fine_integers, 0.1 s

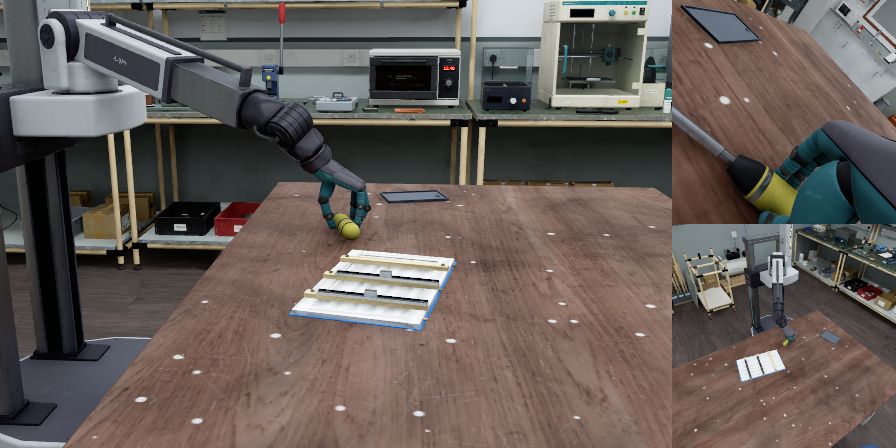R 684 -284 782, 0 0 -100, 93 36 0, 28, tips 16 23 122, 22 65 123, 5 65 123, -12 65 120, -28 62 108. Base. Camera 788 -1726 1165, -8 96 -26, 100 8 0
68405,-28432,78219,17827,25859,59,2770,1586,2257,12210,2189,6514,12308,455,6540,12253,-1217,6544,11961,-2780,6181,10763,0,0,0

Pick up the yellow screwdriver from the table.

68874,-28485,79509,17845,25837,71,1283,1994,6210,10394,2038,4291,11604,427,5470,11844,-1217,5944,11761,-2775,6195,10760,0,-9,0
